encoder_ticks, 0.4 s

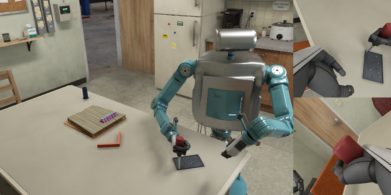R joints 11 35 -25 107 83 -10 43, 515 -119 140, 26 96 -2, 96 -27 -10, 0, tips 35 64 103, 20 38 67, 6 38 66. L joints 65 13 -37 75 70 -99 34, 510 35 179, -66 -34 -68, -74 44 50, 14, tips 15 -26 124, 15 -68 125, 7 -44 74. Torso joints 267. Base. Camera 1510 19 899, -85 -31 -43, -33 94 -3
2175,2448,1767,3267,2995,1929,2535,0,35,64,103,20,38,67,6,38,66,2785,2190,1632,2905,2844,924,2440,14,15,-26,124,15,-68,125,7,-44,74,267,0,0,2048

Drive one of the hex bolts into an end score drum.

2165,2446,1799,3253,3201,1846,2327,0,35,65,102,21,48,58,6,46,58,2785,2190,1632,2904,2844,924,2440,14,15,-27,124,15,-68,125,6,-44,74,267,0,0,2048
